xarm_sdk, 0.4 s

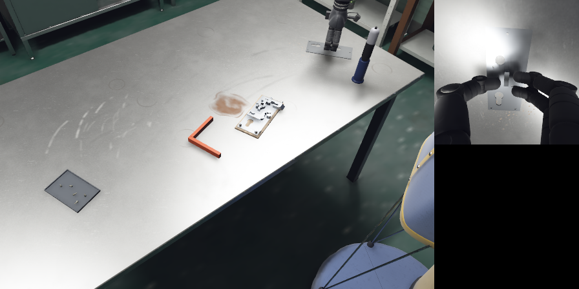R 622 -649 24, 0 0 -100, -26 97 0, 20, tips 0 -22 159, 15 21 160, -15 21 160. Base. Camera 293 801 997, 35 -55 -76, -85 -53 0
arm.set_servo_cartesian([621.7, -649.3, 24.4, -180.0, -0.2, -165.0])
arm.set_gripper_position(114)
arm.move_thumb(0.0, -22.4, 158.8)
arm.move_index(15.2, 20.6, 159.7)
arm.move_middle(-15.2, 20.6, 159.8)
base.move(0.0, 0.0, 0.0)

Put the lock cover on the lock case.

arm.set_servo_cartesian([622.0, -649.9, 14.7, -180.0, -0.2, -165.0])
arm.set_gripper_position(115)
arm.move_thumb(0.0, -22.7, 158.9)
arm.move_index(15.2, 21.0, 159.9)
arm.move_middle(-15.2, 20.9, 159.9)
